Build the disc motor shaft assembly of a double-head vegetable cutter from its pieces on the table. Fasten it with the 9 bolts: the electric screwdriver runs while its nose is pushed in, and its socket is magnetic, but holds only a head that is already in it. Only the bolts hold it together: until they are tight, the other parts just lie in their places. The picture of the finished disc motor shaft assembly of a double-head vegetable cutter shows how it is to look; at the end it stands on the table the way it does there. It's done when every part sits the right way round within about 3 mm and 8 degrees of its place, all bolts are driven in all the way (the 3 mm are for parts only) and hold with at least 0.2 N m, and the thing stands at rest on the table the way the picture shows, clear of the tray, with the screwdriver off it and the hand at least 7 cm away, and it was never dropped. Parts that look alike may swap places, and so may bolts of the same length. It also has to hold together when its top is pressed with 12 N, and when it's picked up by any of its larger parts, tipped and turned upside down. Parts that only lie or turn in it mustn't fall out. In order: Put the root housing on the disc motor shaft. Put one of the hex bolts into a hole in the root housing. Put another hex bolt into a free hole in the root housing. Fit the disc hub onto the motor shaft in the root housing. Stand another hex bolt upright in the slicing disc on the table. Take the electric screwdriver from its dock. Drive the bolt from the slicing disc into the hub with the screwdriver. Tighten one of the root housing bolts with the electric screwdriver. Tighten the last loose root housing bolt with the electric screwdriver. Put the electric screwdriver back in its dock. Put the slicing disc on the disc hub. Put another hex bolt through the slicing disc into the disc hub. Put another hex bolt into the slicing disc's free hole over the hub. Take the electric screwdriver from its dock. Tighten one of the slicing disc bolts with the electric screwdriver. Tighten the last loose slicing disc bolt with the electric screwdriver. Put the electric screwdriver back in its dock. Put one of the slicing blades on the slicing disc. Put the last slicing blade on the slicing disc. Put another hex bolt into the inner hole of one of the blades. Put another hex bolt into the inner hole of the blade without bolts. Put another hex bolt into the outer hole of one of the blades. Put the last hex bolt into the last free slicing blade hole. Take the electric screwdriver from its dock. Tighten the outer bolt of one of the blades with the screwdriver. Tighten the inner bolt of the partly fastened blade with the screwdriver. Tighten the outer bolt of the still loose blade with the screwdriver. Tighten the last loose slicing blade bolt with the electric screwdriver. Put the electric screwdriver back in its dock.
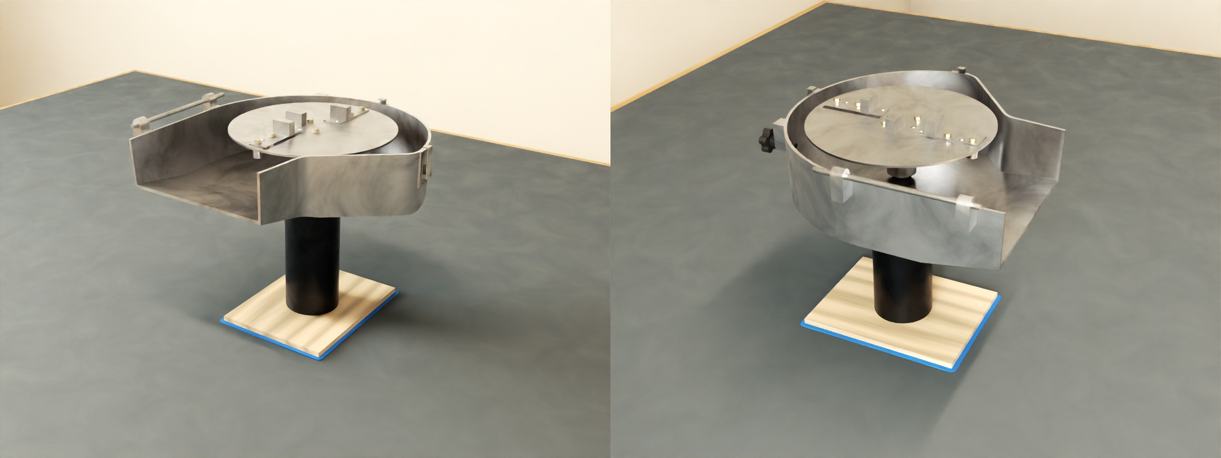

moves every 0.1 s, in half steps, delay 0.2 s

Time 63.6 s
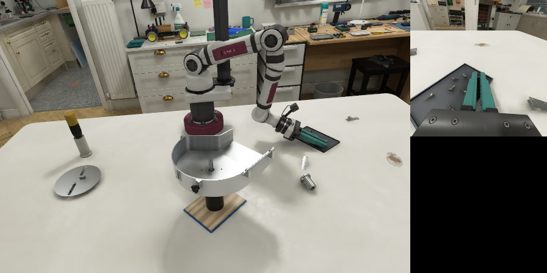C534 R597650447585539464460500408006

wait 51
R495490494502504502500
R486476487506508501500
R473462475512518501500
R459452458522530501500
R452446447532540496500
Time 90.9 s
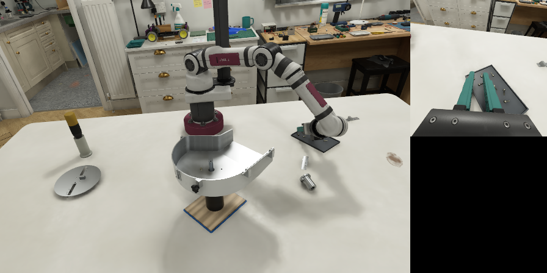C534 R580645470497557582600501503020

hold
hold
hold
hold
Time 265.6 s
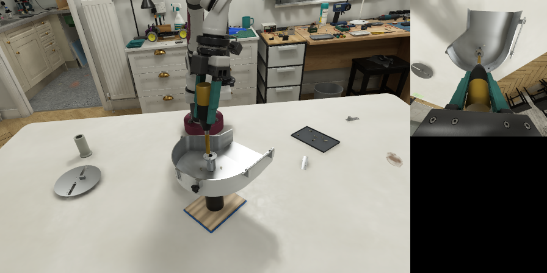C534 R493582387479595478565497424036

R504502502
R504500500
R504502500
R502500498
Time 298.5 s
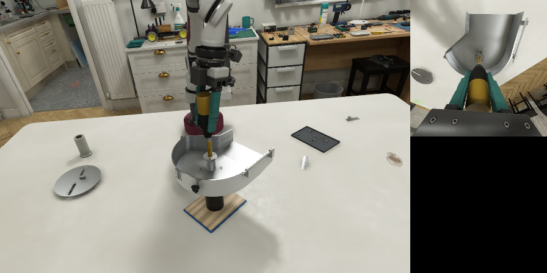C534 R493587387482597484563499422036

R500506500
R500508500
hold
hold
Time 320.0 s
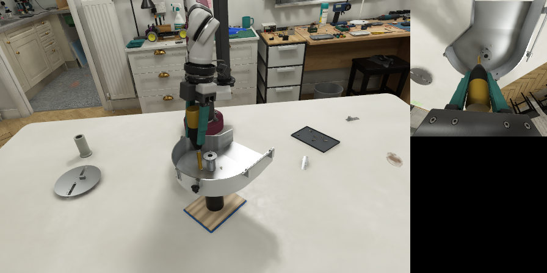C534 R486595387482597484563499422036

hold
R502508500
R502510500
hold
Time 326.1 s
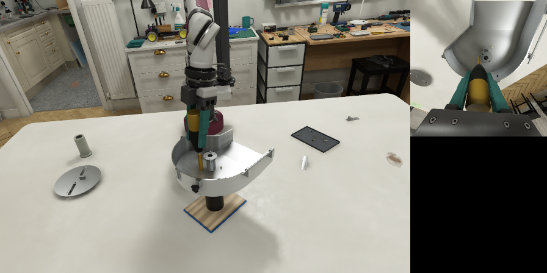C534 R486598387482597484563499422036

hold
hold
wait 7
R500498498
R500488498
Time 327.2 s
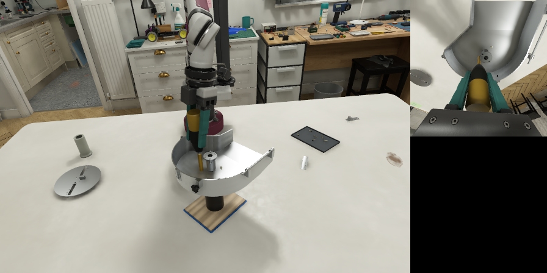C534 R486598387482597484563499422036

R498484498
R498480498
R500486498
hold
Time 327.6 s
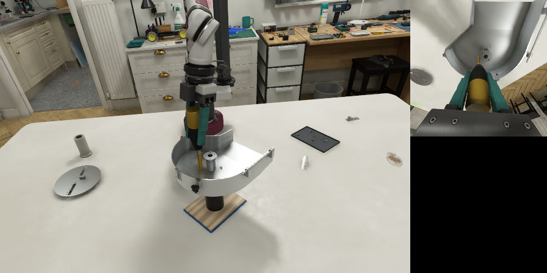C534 R486595387482597484563499422036

hold
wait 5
R498494496
R495488493
R498488482
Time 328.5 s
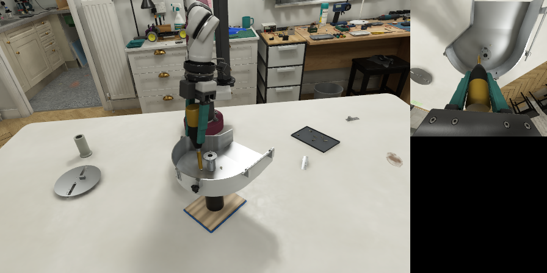C534 R486594387482597484563498422036

R505490473
R514492468
R527494471
R538496480
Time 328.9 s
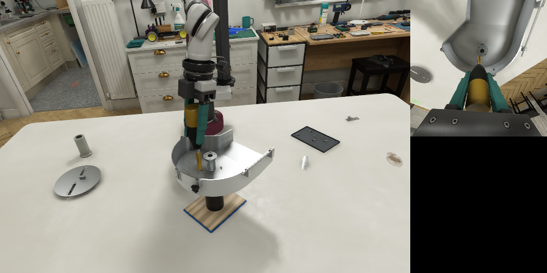C534 R486592382482597484563499422036

R543496491500500500500
R545498505
R540498516
R529498525
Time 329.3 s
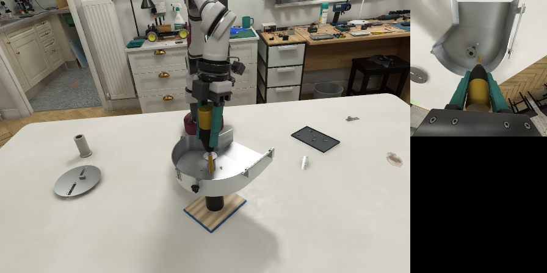C534 R495592379482597484563499422036

R517500528
R507500525
R502498520
R499496512
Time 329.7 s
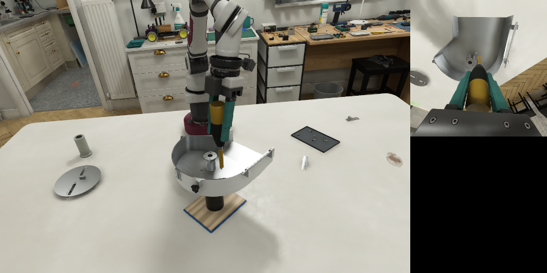C534 R500592384482597484563499422036

hold
hold
hold
hold
hold
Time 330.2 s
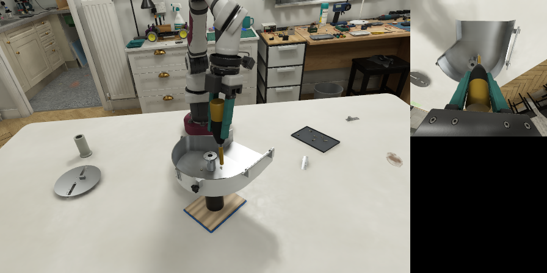C534 R500592386482597484563499422036

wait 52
R500502500
R498504502
R497506506
R496508504
R498508502
R500508502
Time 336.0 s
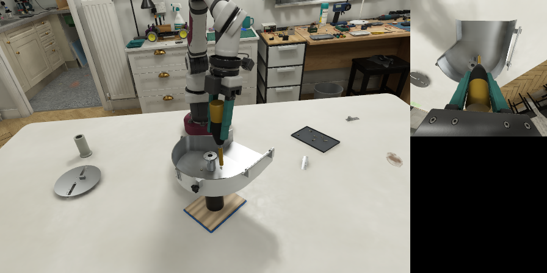C534 R500593387482597484563499422036

R500506500
R500504500
R500504500
R500504498
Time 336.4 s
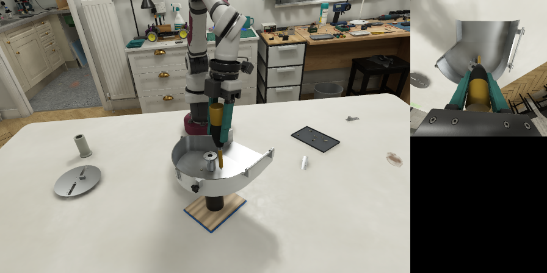C534 R500595387482597484563499422036

R500504498
hold
R500504500
R500506500
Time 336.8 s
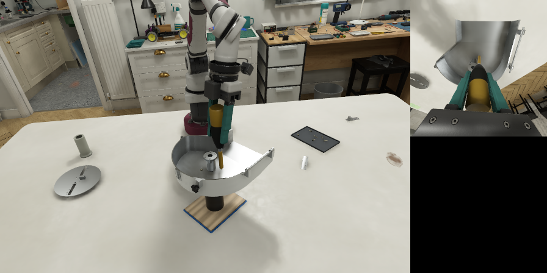C534 R500596387482597485563499422036

hold
hold
hold
hold
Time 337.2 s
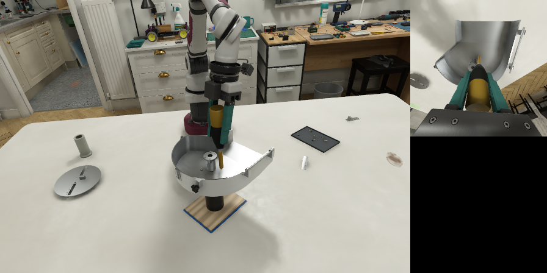C534 R500596387482597484563499422036

R500506500
hold
R500508500
hold
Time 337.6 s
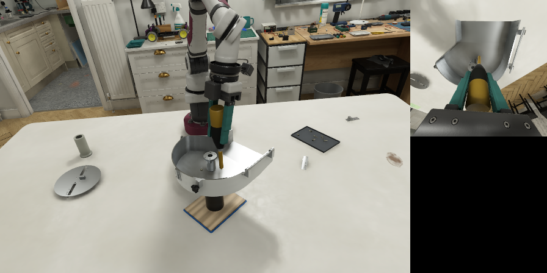C534 R500596387482597484563499422036

R498508500
R498508500
R498508498
hold
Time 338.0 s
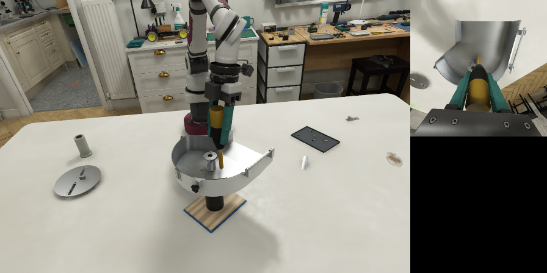C534 R500596387482597484563499422036

hold
hold
hold
hold
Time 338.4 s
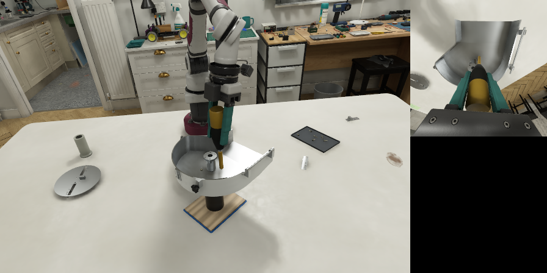C534 R500597387483597485563499422036

hold
hold
hold
hold
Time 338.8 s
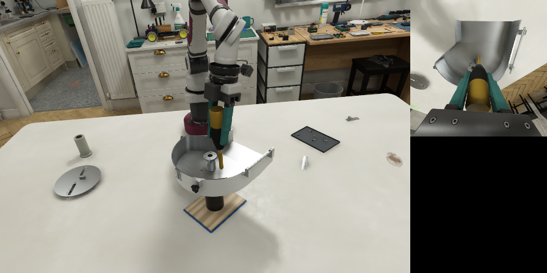C534 R500597387483597485563499422036

R500508500
hold
hold
hold
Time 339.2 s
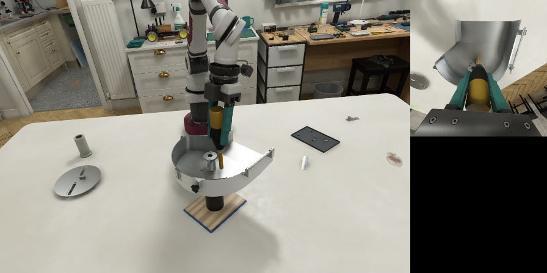C534 R500597387482597485563499422036

hold
hold
hold
R498508500
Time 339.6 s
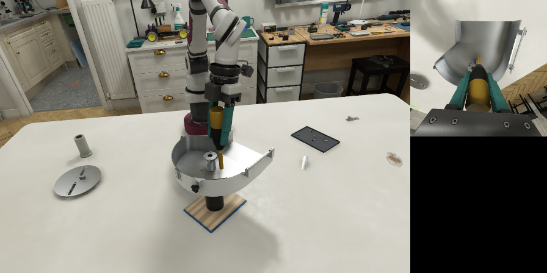C534 R500597387482597484563499422036

hold
hold
R500508498
hold
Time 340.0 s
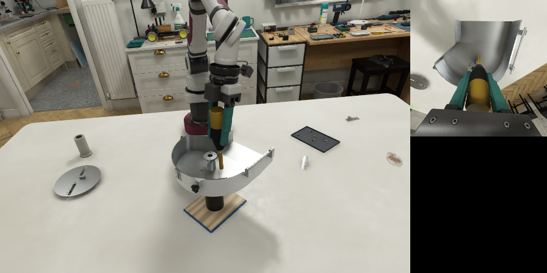C534 R500597387483597484563499422036

hold
hold
hold
hold
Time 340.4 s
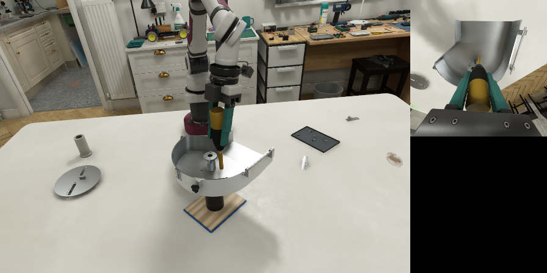C534 R500597387482597485563499422036

hold
hold
hold
hold
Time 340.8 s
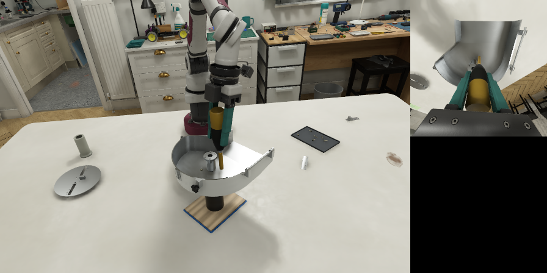C534 R500597387482597485563499422036

hold
R500508500
hold
hold
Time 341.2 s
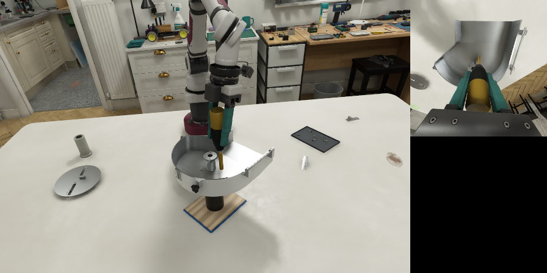C534 R500597387482597485563499422036

R498506498
hold
hold
hold
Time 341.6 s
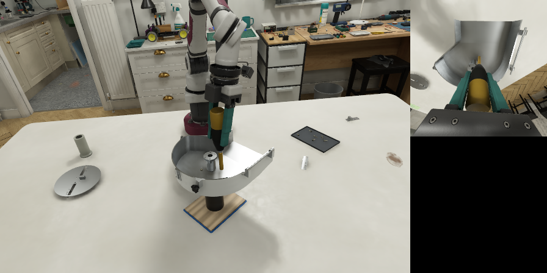C534 R500597387482597485563499422036

hold
R500508500
hold
hold
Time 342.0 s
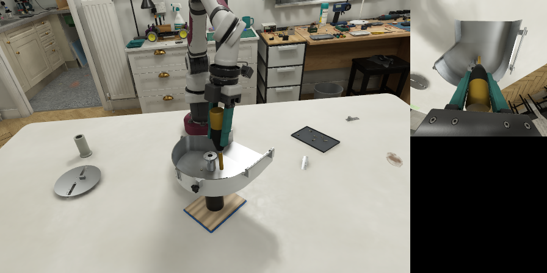C534 R500597387482597485563499422036

R498506498
hold
hold
hold
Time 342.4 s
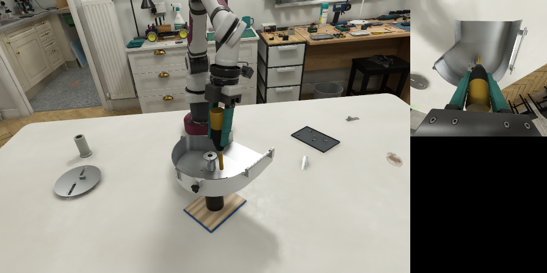C534 R500598387482597485563499422036

R500508498
hold
hold
R500508500
hold
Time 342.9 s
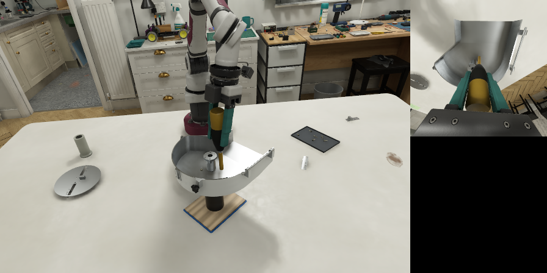C534 R500598387482597485563499422036

hold
hold
hold
hold
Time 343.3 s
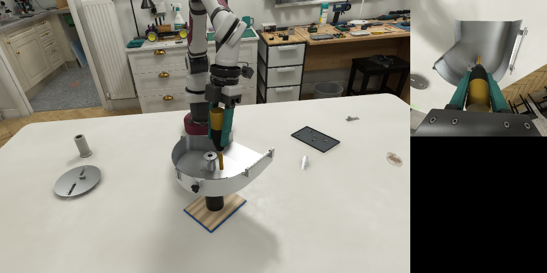C534 R500598387482597484563499422036

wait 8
R498502500
R498492500
R498486500
R500482500
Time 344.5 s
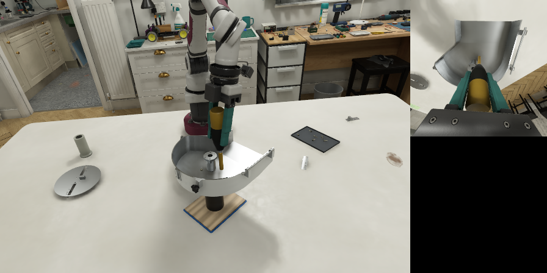C534 R500597387482597484563499422036

R500484500
R500492500
hold
R500498500
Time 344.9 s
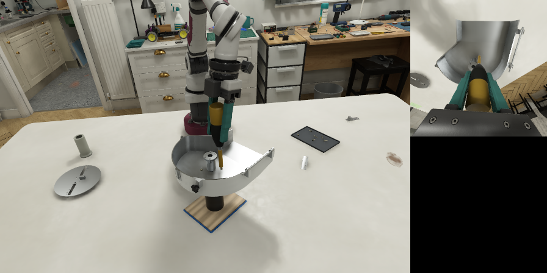C534 R500594387482597484563499422036

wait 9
R500496500
R500480500
R500460500
R500438498
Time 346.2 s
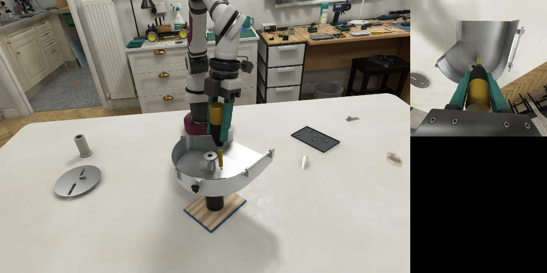C534 R500594387482597484563499422036

R494426497
R463438494500504500500
R428460490500506500500
R406480491502508502500
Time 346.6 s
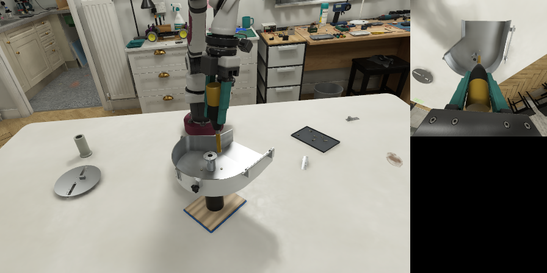C534 R498580387482597484563499422036

R399494494502508502500
R395500500502508502500
R394502506500508502500
R392502508500508502500
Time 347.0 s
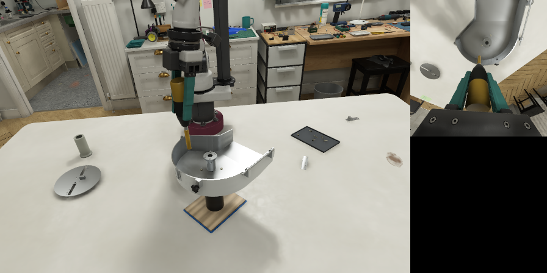C534 R478577385482597487558500419036

R393504512502508500500
R395506518502508500500
R398506524500510502500
R401506532500510502500
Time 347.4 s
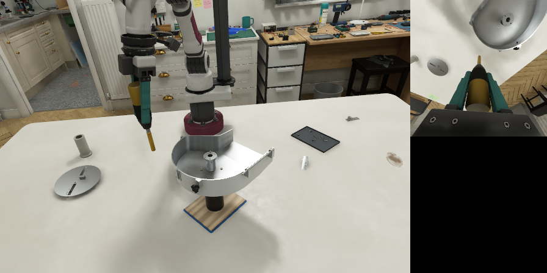C534 R454578387482598489553500415036

R402508538500508502500
R402512540500508502500
R404514543500510502500
R407516547500510502500
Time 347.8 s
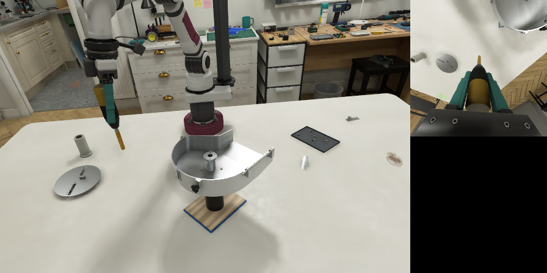C534 R433580395481598490548500412036

R409518553500508502500
R412518556500508500500
R414516560500510500500
R417518566500510502500
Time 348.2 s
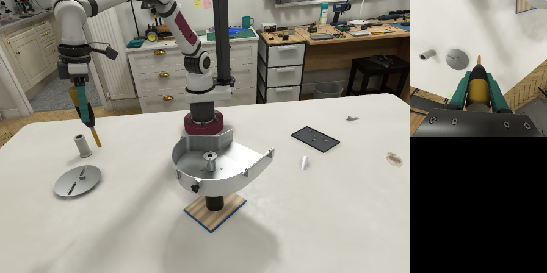C534 R413584405481598490542499409036

R419520570502510502500
R424520573502510502500
R428520575500510502500
R431524578500510502500
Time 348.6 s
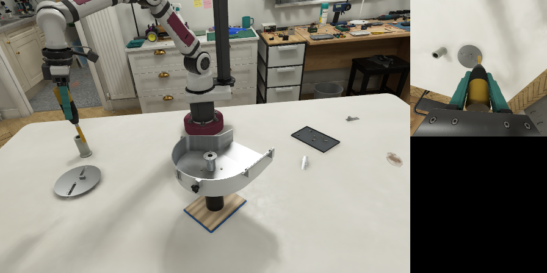C534 R395588420480598492535499406036

R433526582500510502500
R437528584500510504500
R445530585500510504500
R452532586500510502500
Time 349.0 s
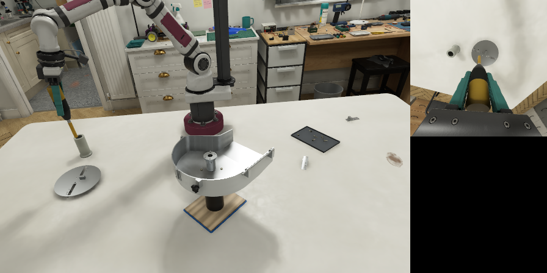C534 R380593437479597493528499404036

R457532583500510502500
R463532579502508502500
R472532568502508502500
R481530546500506502500
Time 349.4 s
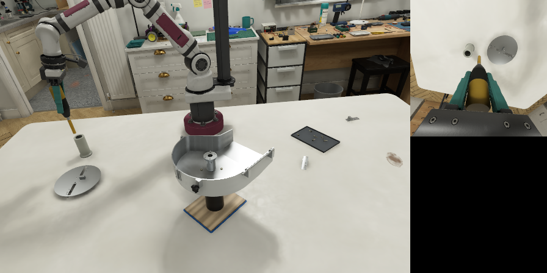C534 R370601455477597494521498402036

R489524525
R495514511
hold
hold
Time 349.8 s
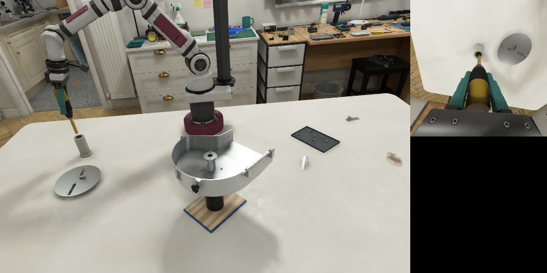C534 R366607464476597494518499402036

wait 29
R500504500
R502520500
R502538500
R500554500
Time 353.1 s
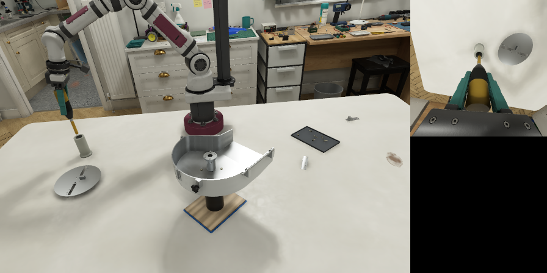C534 R366607464476597495518499402036

R500564500
R500566500
R500560500
R498546502
